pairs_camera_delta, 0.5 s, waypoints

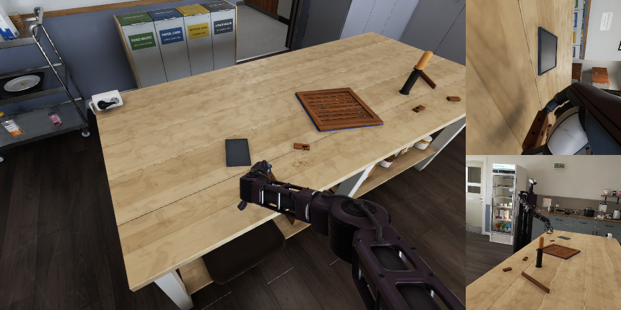R 123 80 766, 66 30 69, -35 -68 64, 33, tips 13 7 105, 13 69 105, 5 38 53, -9 36 47, -18 35 43. Base. Head 16 47. Camera 1418, 0 -68 -73

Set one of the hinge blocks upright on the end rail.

position x=+0 y=-9 z=-10 rotation rx=+0.0 ry=+0.1 rz=+0.1 grip=-15 thumb thumb_x=+1 thumb_y=+16 thumb_z=-2 index index_x=+1 index_y=-16 index_z=-2 middle middle_x=+0 middle_y=+0 middle_z=+0 ring ring_x=+0 ring_y=+0 ring_z=+0 little little_x=+0 little_y=+0 little_z=+0 | base forward=+0 left=+1 turn_left=+0.0
